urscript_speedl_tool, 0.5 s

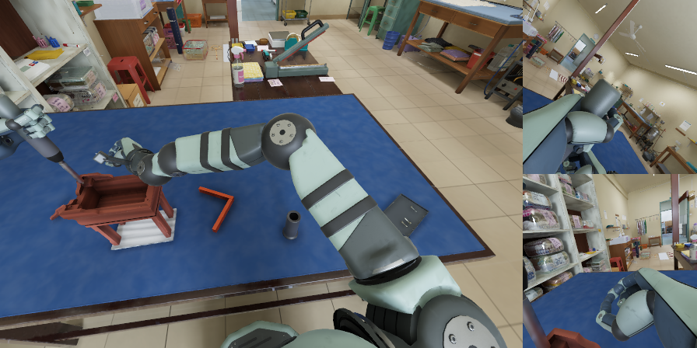R -397 377 395, -90 44 -1, -10 -16 98, 0, tips 15 34 90, 16 42 91, 6 37 57, -8 35 50. L -390 219 333, 98 -7 16, 16 6 -99, 0, tips 30 -54 86, 17 -30 59, 4 -30 58, -8 -27 53. Base. Head -23 48. Camera 1361, 0 74 67, 100 0 0

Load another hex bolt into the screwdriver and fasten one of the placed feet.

speedl(in_tool([0.000, 0.000, 0.000, 0.00, 0.00, 0.00]), a=5) # right
rq_move(255) # right
set_thumb([0.000, 0.000, 0.000]) # right
set_index([0.000, 0.000, 0.000]) # right
set_middle([0.000, 0.000, 0.000]) # right
set_ring([0.000, 0.000, 0.000]) # right
speedl(in_tool([-0.010, 0.001, 0.001, 0.00, 0.00, 0.00]), a=5) # left
rq_move(255) # left
set_thumb([0.000, 0.000, 0.000]) # left
set_index([0.000, 0.000, 0.000]) # left
set_middle([0.000, 0.000, 0.000]) # left
set_ring([0.000, 0.000, 0.000]) # left
set_base([0.000, 0.000, 0.000])
set_head([0.00, 0.00])
